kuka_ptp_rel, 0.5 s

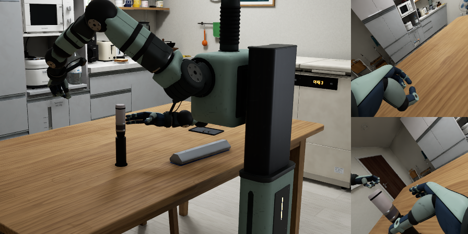R joints 65 44 63 115 -42 10 -35, 447 23 923, 1 100 0, 100 -1 0, 81, tips 13 -11 103, 18 89 104, 3 90 105, -11 90 102. L joints 149 38 8 97 1 -25 -27, 561 265 1023, -7 -37 -93, -98 19 0, 2, tips 14 -29 90, 15 -50 91, 6 -37 62, -9 -34 55. Torso joints 703. Base. Camera -733 1245 1326, 61 -76 -23, -78 -63 1

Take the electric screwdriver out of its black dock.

R: PTP_REL {A1 -0.97, A2 -7.59, A3 1.40, A4 -2.41, A5 -0.47, A6 5.49, A7 -0.61}
L: GRIP(2.0)
